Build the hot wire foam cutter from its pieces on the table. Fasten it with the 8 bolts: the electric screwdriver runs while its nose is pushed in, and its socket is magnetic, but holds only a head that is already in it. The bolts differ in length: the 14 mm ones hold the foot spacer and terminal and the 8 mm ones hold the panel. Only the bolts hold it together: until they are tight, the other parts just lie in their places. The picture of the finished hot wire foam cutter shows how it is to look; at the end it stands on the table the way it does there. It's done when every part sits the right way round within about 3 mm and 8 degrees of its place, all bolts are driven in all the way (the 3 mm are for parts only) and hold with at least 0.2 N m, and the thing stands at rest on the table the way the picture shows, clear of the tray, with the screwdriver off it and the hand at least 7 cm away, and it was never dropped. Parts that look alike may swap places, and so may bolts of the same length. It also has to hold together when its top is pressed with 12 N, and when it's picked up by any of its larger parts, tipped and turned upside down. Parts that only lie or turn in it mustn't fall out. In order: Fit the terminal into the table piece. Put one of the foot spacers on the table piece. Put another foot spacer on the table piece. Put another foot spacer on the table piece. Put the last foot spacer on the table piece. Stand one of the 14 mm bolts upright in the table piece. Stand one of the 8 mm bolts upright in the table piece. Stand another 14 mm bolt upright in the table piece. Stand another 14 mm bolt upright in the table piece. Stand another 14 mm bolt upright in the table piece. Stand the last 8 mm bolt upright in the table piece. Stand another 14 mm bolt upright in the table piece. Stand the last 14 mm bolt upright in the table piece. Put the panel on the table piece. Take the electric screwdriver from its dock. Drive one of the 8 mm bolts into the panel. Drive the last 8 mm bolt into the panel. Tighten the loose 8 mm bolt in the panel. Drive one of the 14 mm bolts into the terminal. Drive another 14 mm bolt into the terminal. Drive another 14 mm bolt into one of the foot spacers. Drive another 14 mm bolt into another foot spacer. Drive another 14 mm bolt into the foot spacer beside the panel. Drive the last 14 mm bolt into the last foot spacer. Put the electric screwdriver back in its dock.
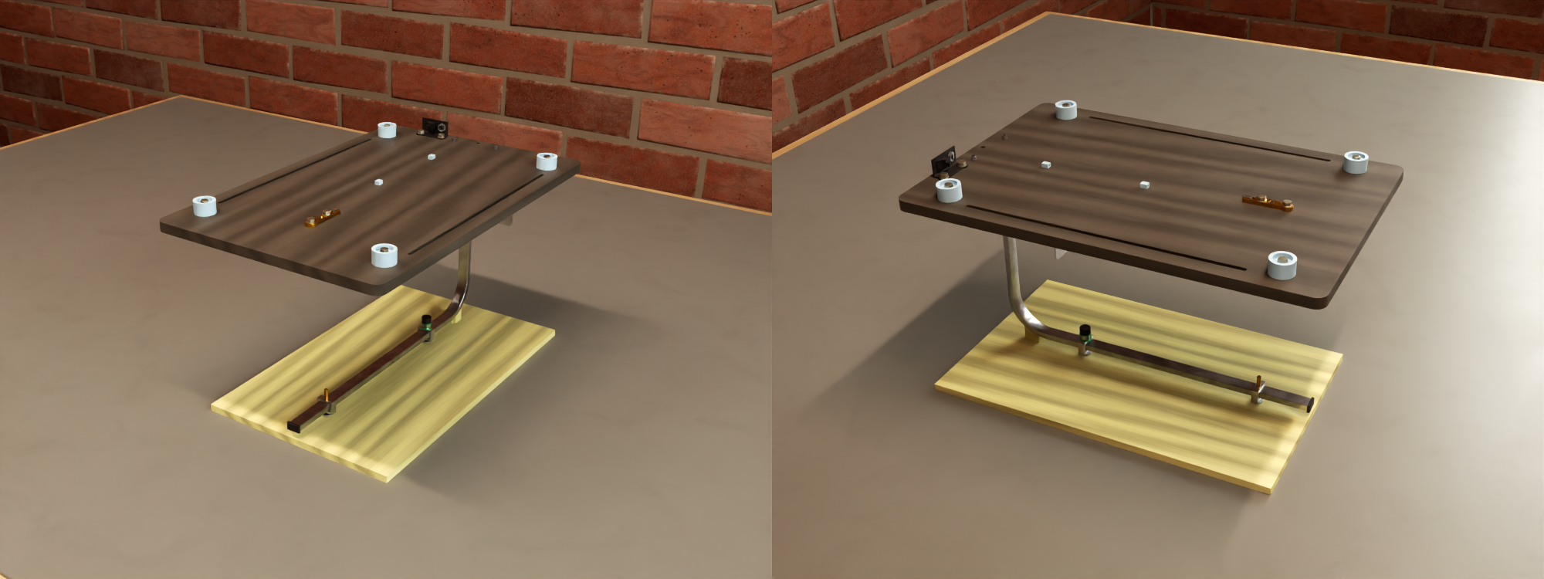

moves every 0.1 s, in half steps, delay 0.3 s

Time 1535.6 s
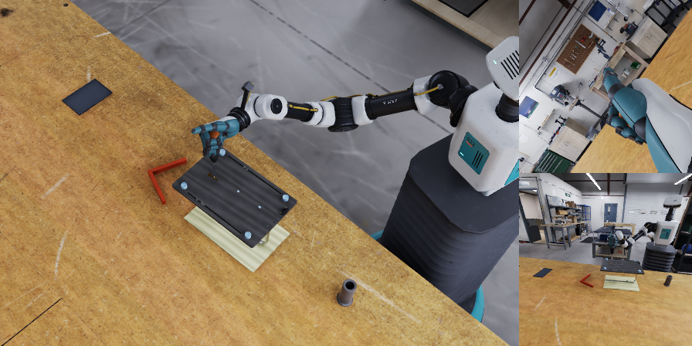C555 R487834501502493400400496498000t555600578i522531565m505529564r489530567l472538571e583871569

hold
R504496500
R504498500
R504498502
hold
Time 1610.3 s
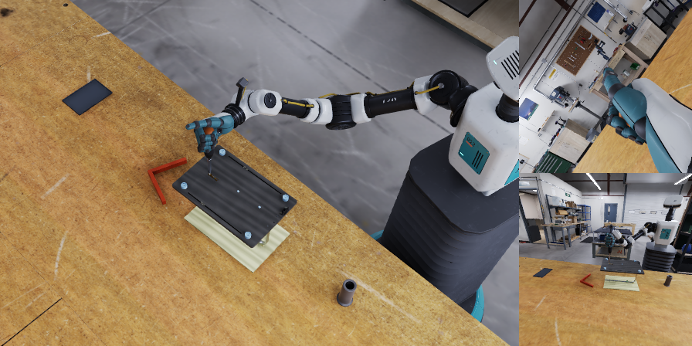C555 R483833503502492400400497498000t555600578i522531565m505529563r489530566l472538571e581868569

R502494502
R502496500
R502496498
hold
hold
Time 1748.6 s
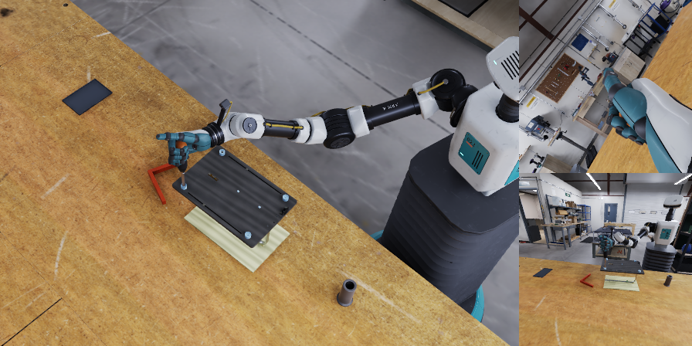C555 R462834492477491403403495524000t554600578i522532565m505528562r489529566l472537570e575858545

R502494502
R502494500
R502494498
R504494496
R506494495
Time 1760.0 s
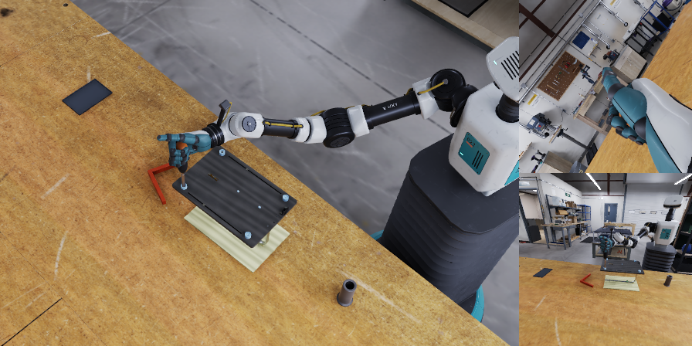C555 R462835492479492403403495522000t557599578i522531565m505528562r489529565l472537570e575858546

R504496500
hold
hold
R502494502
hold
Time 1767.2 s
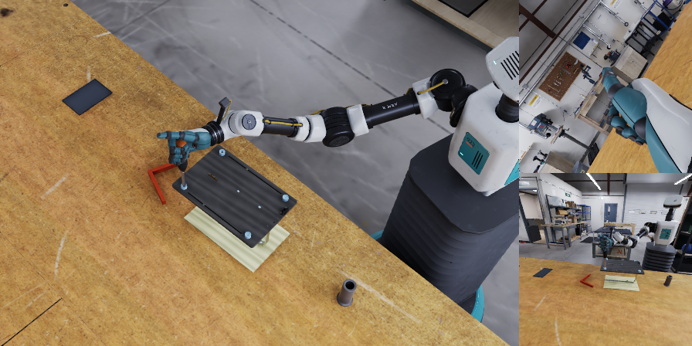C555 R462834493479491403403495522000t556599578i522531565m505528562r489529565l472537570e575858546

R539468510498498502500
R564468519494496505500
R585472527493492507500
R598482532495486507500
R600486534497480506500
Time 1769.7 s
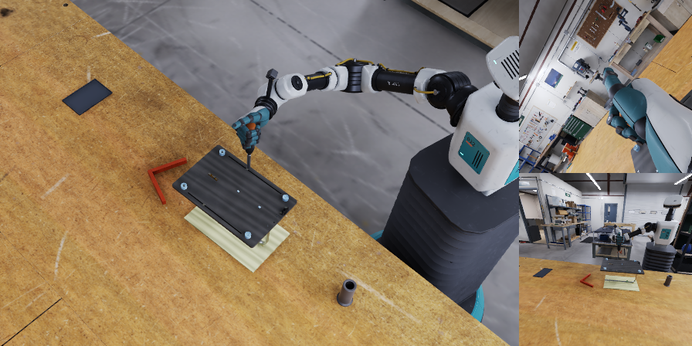C555 R516834510528491404404496472000t555600578i522532565m505528562r489529565l472537570e594862602

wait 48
R502496498
R498498498
R496500498
hold
R502498498
hold
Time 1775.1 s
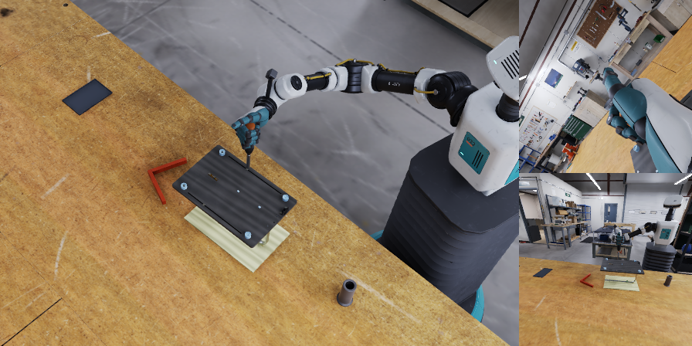C555 R515835510528491404404496472000t555600578i522532565m505528562r489529565l472537570e593862602

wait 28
R504496500
R506500499
R506504499
R504506500
R504506498
R504506498
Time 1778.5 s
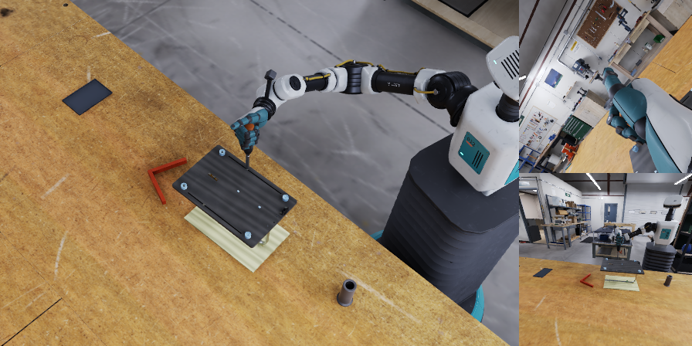C555 R515836510528491404404496473000t555600578i522532565m505528562r489529565l472537570e593862601

R504506496
hold
R502504496
hold
hold
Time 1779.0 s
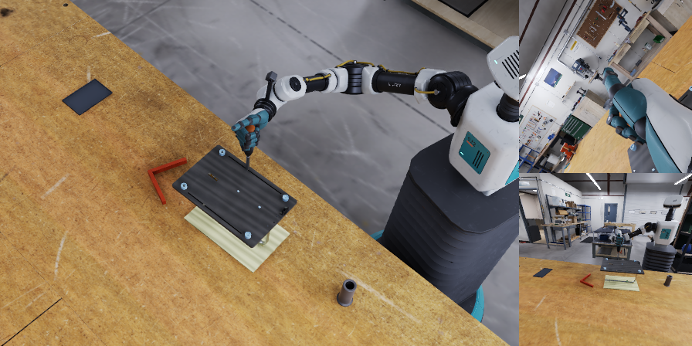C555 R515837510528492404404495473000t555600578i522532565m505528562r489529565l472537570e594863601

R502502498
hold
R504502498
R504504498
hold
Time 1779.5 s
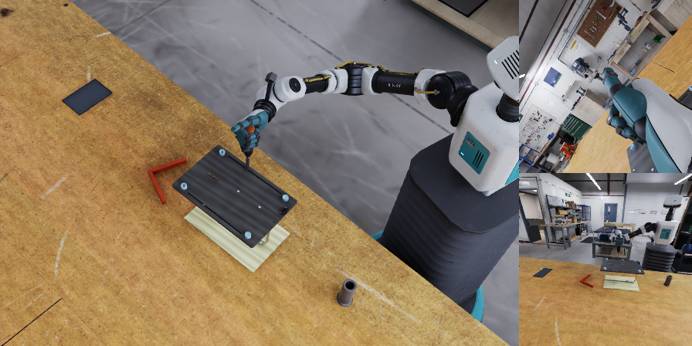C555 R515838510528492404404496472000t555600578i522532565m505528562r489529565l472537570e594863601

hold
hold
hold
hold
Rt501499500
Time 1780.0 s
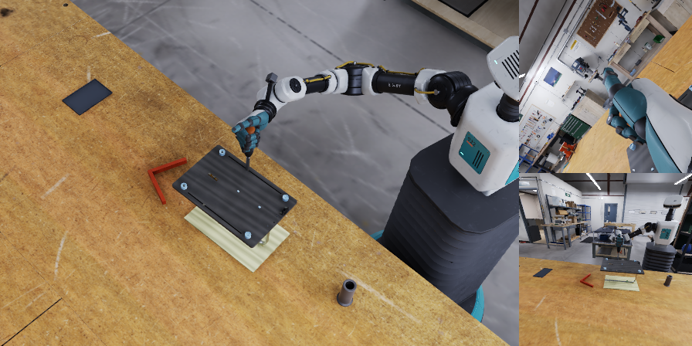C555 R515838510528493404404495472000t555600578i522532565m505528562r489529565l472537570e594864601

Rt502499500
R500500500t503499500
R500496502
R500492502
R500486502
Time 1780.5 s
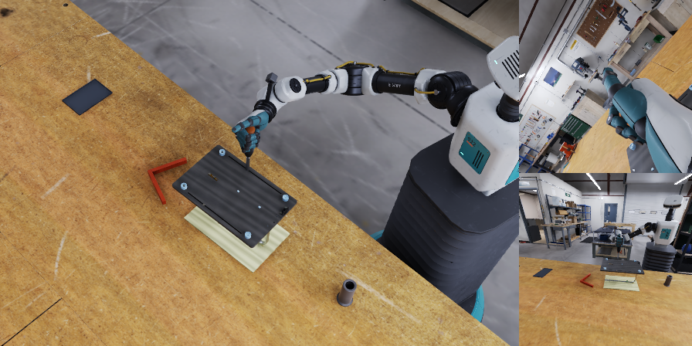C555 R515838510528493404404495472000t556599578i522532565m505528562r489529565l472537570e594864601

R502480500
R504466500
R504462498
hold
hold
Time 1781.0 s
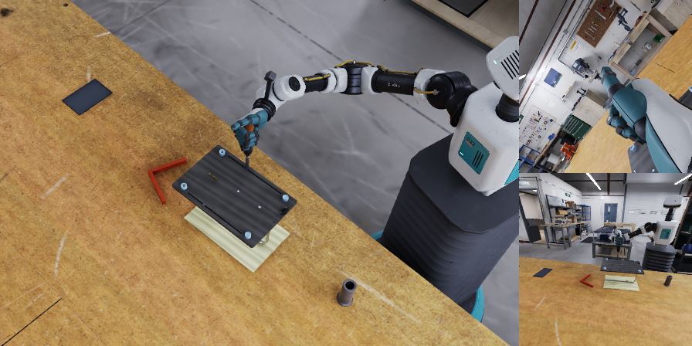C555 R515836510528492404404496472000t558599578i522532565m505528562r489529565l472537570e593863601

hold
hold
R504494500
hold
hold
hold
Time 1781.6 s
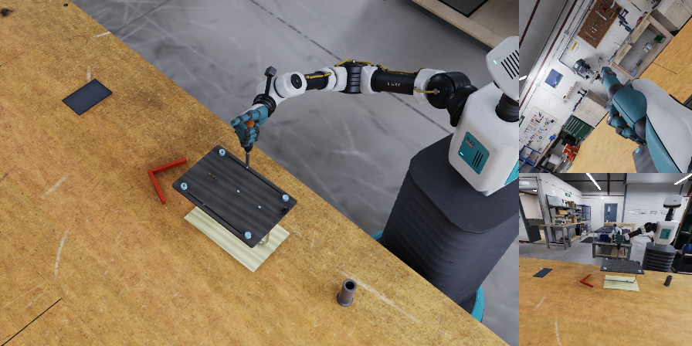C555 R515832510528491404404496472000t558599578i522532565m505528562r489529565l472537570e593862601

hold
hold
hold
hold
hold
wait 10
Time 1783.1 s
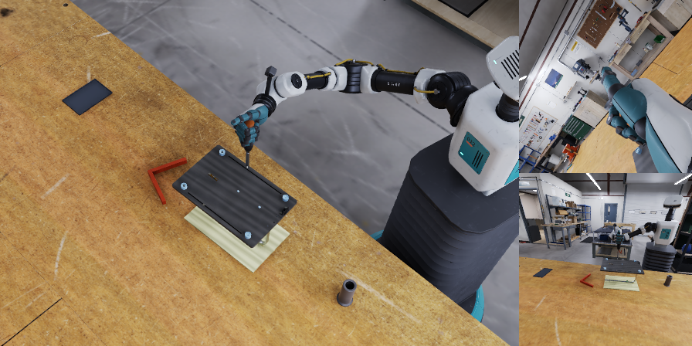C555 R515832510528491404404496472000t558599578i522532565m505528562r489529565l472537570e593862601

hold
hold
hold
hold
hold
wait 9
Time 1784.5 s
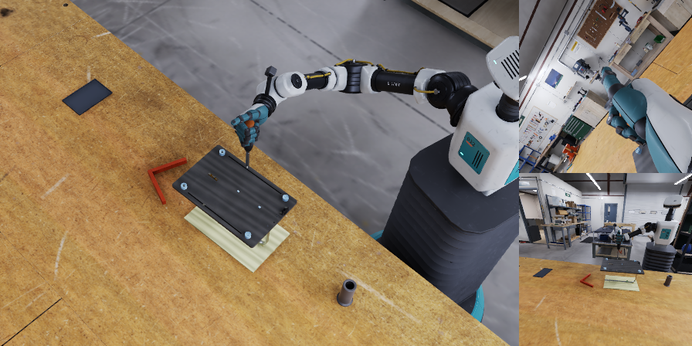C555 R515832510528491404404496472000t558599578i522532565m505528562r489529565l472537570e593862601

hold
hold
hold
hold
hold
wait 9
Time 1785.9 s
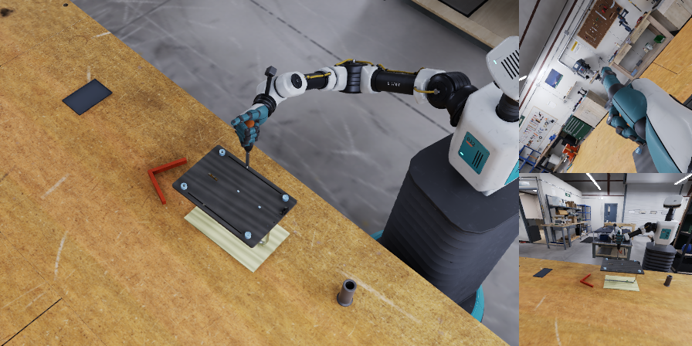C555 R515832510528491404404496472000t558599578i522532565m505528562r489529565l472537570e593862601

hold
hold
hold
hold
hold
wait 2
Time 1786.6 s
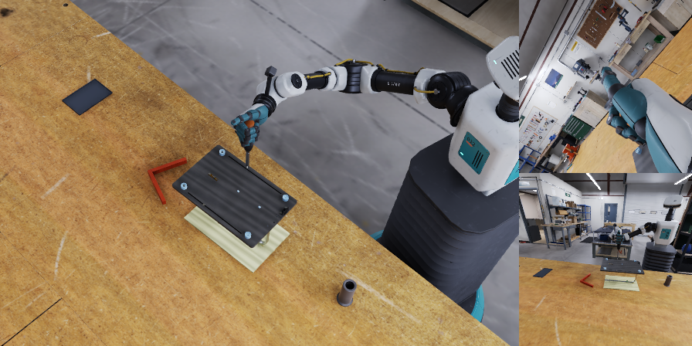C555 R515832510528491404404496472000t558599578i522532565m505528562r489529565l472537570e593862601

hold
hold
hold
hold
hold
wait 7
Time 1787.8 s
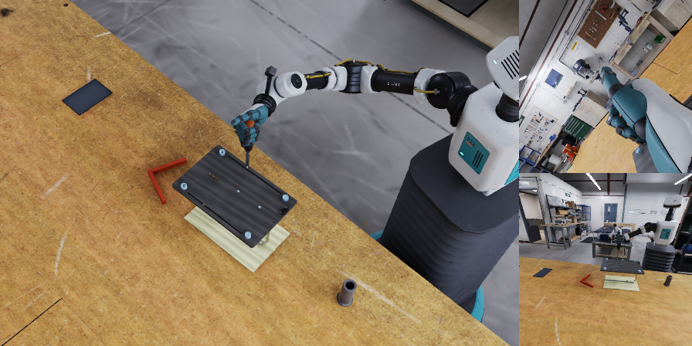C555 R515832510528491404404496472000t558599578i522532565m505528562r489529565l472537570e593862601

hold
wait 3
R508492495
R519480486502496500500
R533468474502490500500
R554462458504484500500
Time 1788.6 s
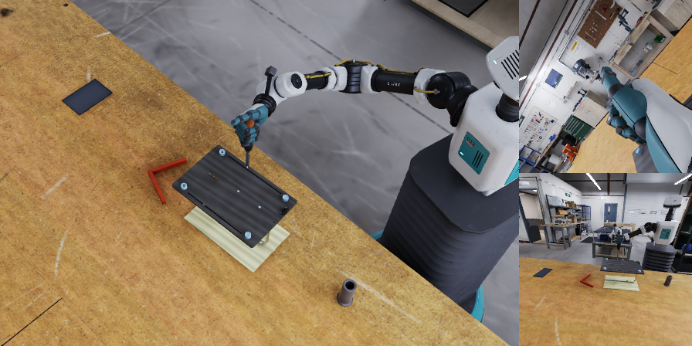C555 R515832510528491404404496472000t558599578i522532565m505528562r489529565l472537570e593862601

R569464444506482499500
R578472435506480501500
R581480431504480502500
R581492433504482502500t499500500
R576502438504484502500t498500500
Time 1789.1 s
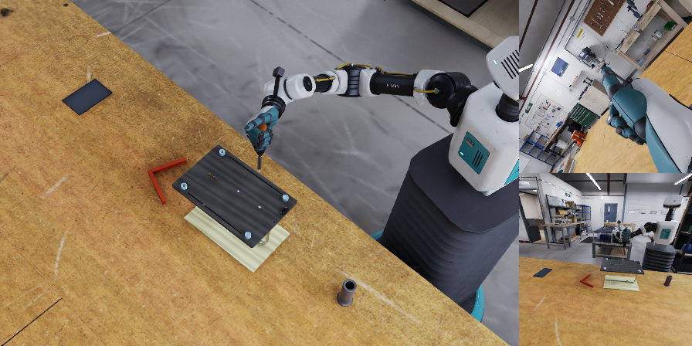C555 R526825501538493408408498462000t558599578i522532565m505528562r489529565l472537570e592863598

R561510449504490504500t497501500
R546512463502492504500
R532512477
R523510486
R513510491t499500500
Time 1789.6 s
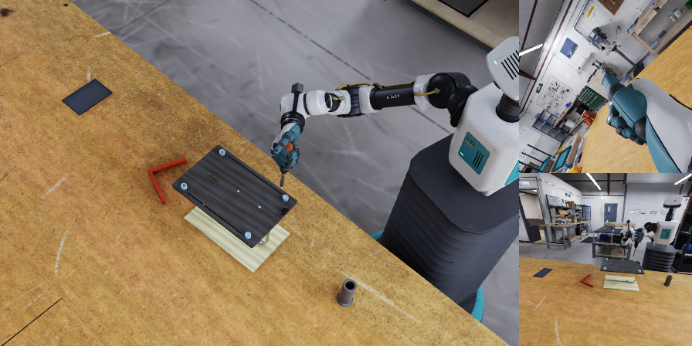C555 R544826487550496413413497450000t556599578i522532565m505528562r489529565l472537570e592874586

R508508495
R504504498
hold
hold
hold
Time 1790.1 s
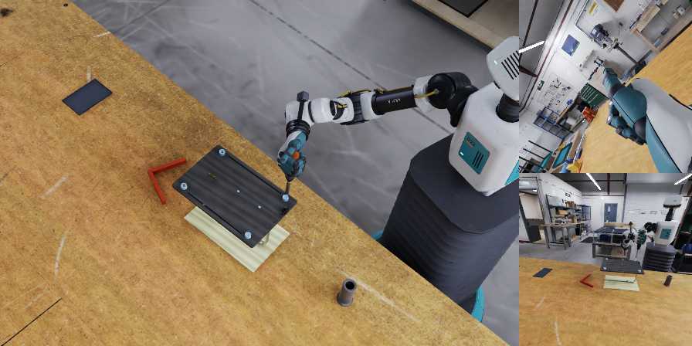C555 R547830484551496414414497449000t554600578i522532565m505528562r489529565l472537570e594878583

hold
hold
hold
hold
hold
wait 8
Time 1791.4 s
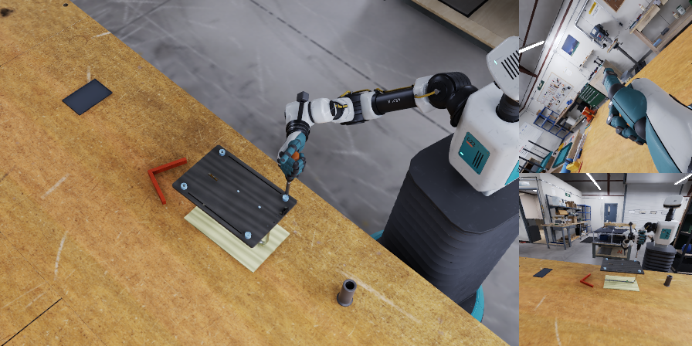C555 R547830484551496414414497449000t554600578i522532565m505528562r489529565l472537570e595878583

hold
hold
hold
hold
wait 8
R504494500
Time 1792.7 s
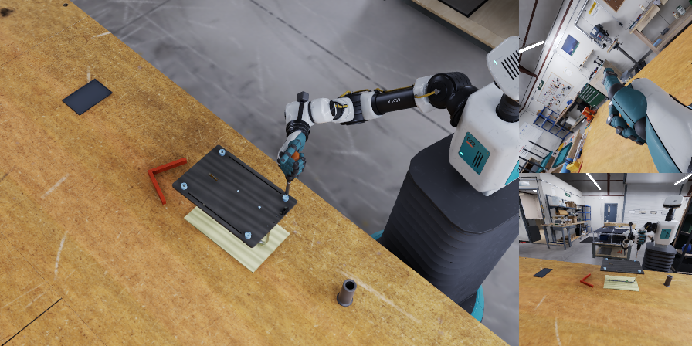C555 R547830484551496414414497449000t554600578i522532565m505528562r489529565l472537570e595878583

R501492510496498500500
R498492518490498499500
R498498516492500499500
R501504508
R504506500
R504502498
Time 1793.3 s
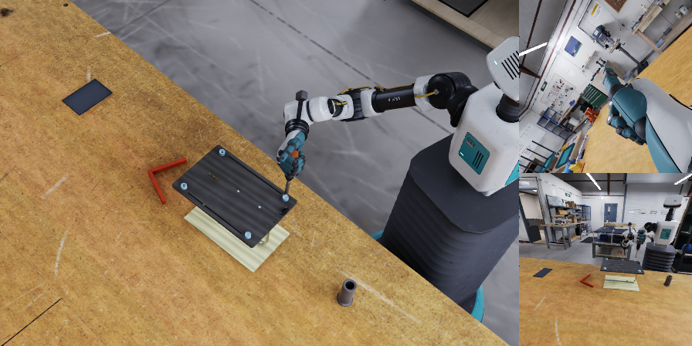C555 R547829486552493415414496448000t554600578i522532565m505528562r489529565l472537570e595877586

hold
hold
hold
hold
hold
hold
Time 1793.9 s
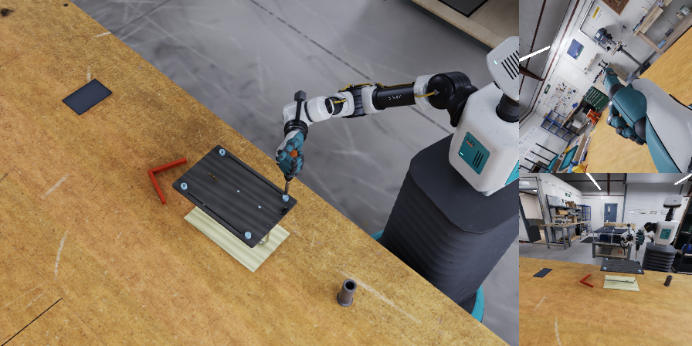C555 R546831487551491415414495449000t554600578i522532565m505528562r489529565l472537570e596876588

hold
hold
hold
hold
hold
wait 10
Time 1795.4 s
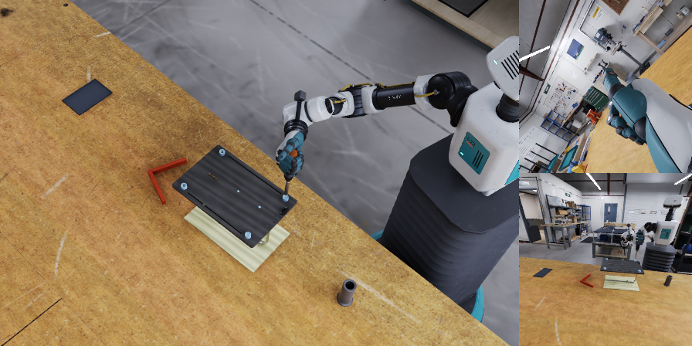C555 R546831487551491415414495449000t554600578i522532565m505528562r489529565l472537570e596876588

hold
hold
hold
hold
hold
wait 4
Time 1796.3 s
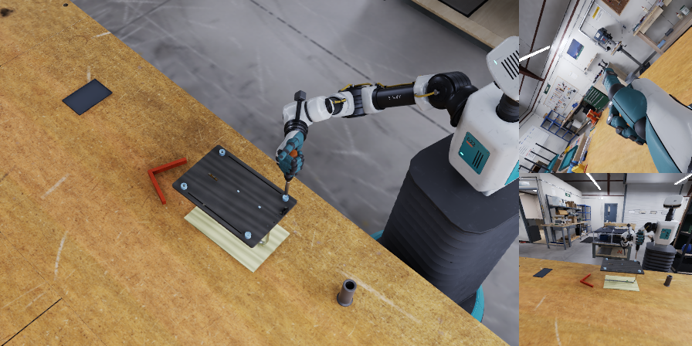C555 R546831487551491415414495449000t554600578i522532565m505528562r489529565l472537570e596876588

hold
R502496500
R502498500
R504500500
hold
R504498498
R504498498
